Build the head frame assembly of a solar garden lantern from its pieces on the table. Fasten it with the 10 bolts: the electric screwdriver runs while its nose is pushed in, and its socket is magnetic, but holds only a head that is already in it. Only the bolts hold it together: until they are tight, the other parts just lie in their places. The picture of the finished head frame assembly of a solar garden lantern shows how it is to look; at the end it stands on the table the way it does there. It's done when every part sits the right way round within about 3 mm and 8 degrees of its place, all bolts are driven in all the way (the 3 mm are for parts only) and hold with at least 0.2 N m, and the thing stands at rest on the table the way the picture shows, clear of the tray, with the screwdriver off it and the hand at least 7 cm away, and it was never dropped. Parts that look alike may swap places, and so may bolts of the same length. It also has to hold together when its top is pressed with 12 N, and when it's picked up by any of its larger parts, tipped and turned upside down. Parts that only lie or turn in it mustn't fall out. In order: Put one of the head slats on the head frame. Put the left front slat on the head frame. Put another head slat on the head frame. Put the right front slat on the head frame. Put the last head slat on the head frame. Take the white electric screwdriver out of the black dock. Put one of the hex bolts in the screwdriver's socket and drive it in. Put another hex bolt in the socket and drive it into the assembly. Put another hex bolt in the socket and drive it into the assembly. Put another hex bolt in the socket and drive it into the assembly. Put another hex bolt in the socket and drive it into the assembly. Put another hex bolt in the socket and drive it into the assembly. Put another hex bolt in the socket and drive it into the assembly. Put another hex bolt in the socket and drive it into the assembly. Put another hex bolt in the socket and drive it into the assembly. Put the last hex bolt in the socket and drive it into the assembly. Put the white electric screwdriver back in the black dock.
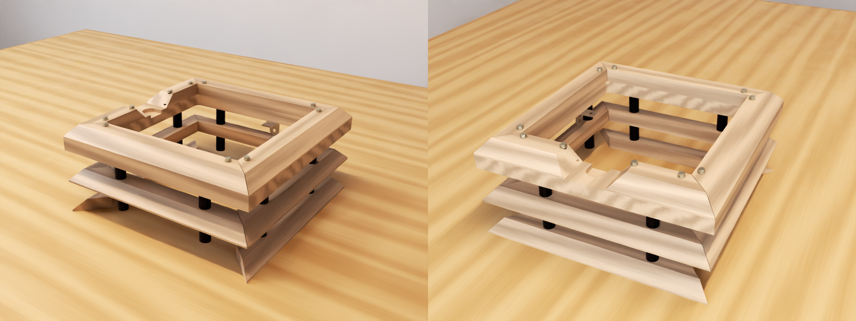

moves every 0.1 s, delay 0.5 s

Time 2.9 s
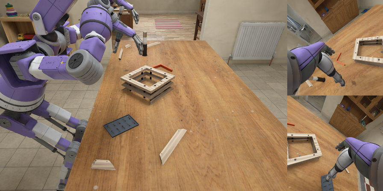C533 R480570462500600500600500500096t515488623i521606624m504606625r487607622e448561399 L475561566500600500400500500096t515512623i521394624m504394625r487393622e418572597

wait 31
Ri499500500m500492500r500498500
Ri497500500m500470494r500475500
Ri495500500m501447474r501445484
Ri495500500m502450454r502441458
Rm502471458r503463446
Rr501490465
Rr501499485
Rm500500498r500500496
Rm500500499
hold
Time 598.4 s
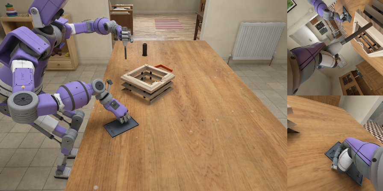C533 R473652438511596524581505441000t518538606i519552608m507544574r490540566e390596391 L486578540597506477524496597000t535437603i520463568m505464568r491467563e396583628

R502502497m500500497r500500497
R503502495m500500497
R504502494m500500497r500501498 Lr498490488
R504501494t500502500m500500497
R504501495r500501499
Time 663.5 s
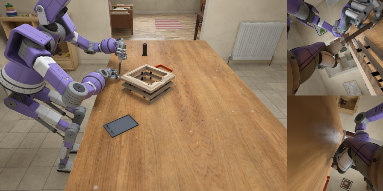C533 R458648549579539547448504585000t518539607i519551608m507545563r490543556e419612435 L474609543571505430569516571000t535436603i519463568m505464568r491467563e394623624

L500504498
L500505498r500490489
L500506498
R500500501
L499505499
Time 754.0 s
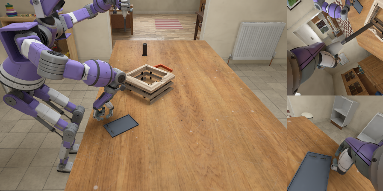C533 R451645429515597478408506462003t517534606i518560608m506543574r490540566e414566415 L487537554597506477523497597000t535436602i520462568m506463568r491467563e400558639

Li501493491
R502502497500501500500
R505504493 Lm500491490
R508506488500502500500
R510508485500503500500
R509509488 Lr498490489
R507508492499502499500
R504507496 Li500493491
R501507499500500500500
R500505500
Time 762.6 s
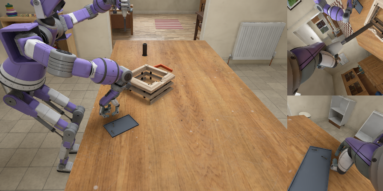C533 R458645434514596477406506466004t518534606i518561608m506543574r490541566e420567421 L487537554597506477523497597000t535436602i520462568m505463567r491467563e401558639

R501509497e502502504
R501507499 Lr499490489
R500505500
R499504500 Li502493491
R499502500 Lr500490489
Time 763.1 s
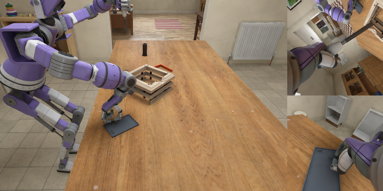C533 R461649427511597476403505475004t518534606i518561608m506543574r490541566e421570422 L487537554597506477523497597000t535436602i520462568m505463567r490467563e401558639

hold
Ri499500501
hold
hold
hold
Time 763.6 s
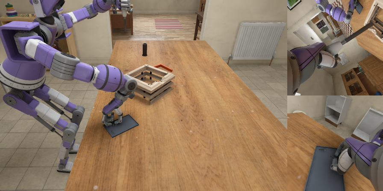C533 R461652427512596476403505475003t518534606i519560607m506543574r490541566e421571423 L487537554597506477523497597000t535436602i520462568m505463567r491467563e400557639

Li501493491
Rt500504500i500496501
hold
Ri501496501
Rt500502500i501496501 Lr499490489
Rt500502500i501496500
Ri500496500
Rt500503500 Li500493491
R500501500t500500499i500499500
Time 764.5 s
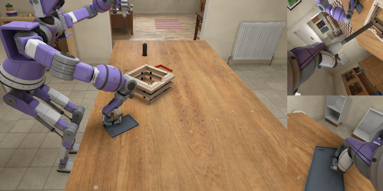C533 R461652427511596476403505475000t518537606i519556607m506543574r490541566e421571423 L487537554597506477523497597000t535436602i520462568m505463567r491467563e400557639

Rt500502499i500498499m500500497r500500497
Rt500502498
R500500500t500503499i500497499m500500497r500500497 Lr498490490
R500499500m500500497r500500497
R500496500m500500497r500500497 Li501493491
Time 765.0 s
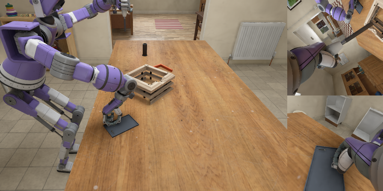C533 R461652427512596476403505475000t518539606i519552608m506543574r490541566e421571423 L487537554597506477523497597000t535436602i520462568m505463567r491467563e400557639

R500491500m500500497r500500497
R500490500m500500497r500501498
Lr499490489
Rr500501499
hold
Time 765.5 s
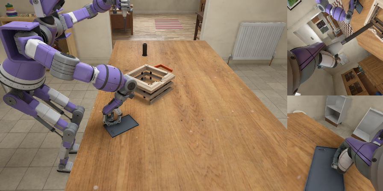C533 R461652427512596476403505475000t518539606i519552608m506544570r490541562e421570423 L487537554597506477523497597000t535436602i520462568m505463567r490467563e400557639

Li502493491r500490489
hold
hold
Rt500502499
hold
Rt500501499i500498498m500500501r500500501
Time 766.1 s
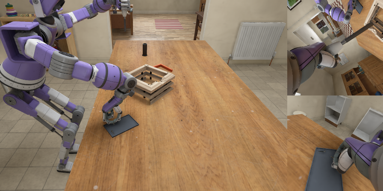C533 R461649427512596476403506475000t518539606i519552608m506544567r490542559e421569422 L487537554597506477523497597000t535436602i520462568m505463567r491467563e400557639

Li501493491
Rm500500502r500499502
Rt500501500
hold
Rm500500501r500500501 Lr499491489
Ri500499499
hold
Rm500500501
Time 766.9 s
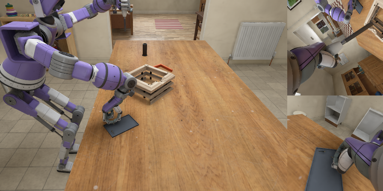C533 R461649427512596476403506475000t518539606i519552608m506543568r490541561e421569422 L487537554597506477523497597000t535436602i520462568m505463567r491467563e400557639

Li500493491
hold
hold
Rr500500501
Lr499490489
hold
Li501493491
hold
hold
hold
hold
hold
hold
hold
Li502493491
hold
hold
hold
hold
hold
Li501493491
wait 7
Li500493491r498491489
hold
hold
hold
hold
Lr499490489
R500498502501501500500 L500500499i501493491
R500495505502502500500 L500501496500501501500r500490489
R500490511504504501500 L500502492
R500486519506506502500 L501502490499502501500
R500482526509508502500 L501503488
R500479534512510501500e502492502 L502505485499503501500
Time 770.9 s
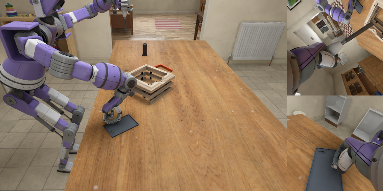C533 R461649427511597477403506476000t518539606i519552608m507543570r490541562e421569422 L487537553597506477523497597000t535436602i520462568m505463567r490467563e400557639

R499479539514511501500 L501506481499504501500i502493491
R499481541515511501500 L501508480499504501500
R498483542515512501500 L501510478499504501500
R498484542515513500500e500498499 L502510476498505501500
R498484542515512500500 L501512476498506501500
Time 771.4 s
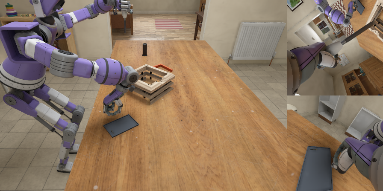C533 R461641439508599489401506488000t518539606i519552608m507543570r490541562e421567423 L487539548596506474526498596000t535436602i520462568m505463567r491467563e404557637

R498483542516512499500 L500515478498506501500
R498483543516513498500 L499515481498506501500i501493491
R498484543515513497500e495499494 L498517484498506502500
R497484544515513496500 L498519486498507501500e507517495
R496484544515512495500 L497521490498507501500
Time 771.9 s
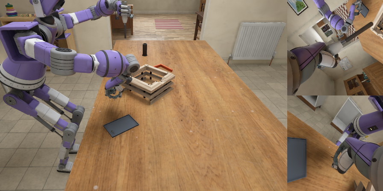C533 R461630465509598517401506514000t518539606i519552608m507543570r490541562e421565423 L488545534593506464536502593000t535436602i520462568m505463567r491467563e411560632

R495484545516513495500 L496522494498507501500
R495485544515513494500e493503493 L495524498498506502500
R495488543515513493500 L495524502498506502500
R496492543514513492500 L495524506499506501500
R497498543514512492500e499507499 L494524509499506501500i500493491
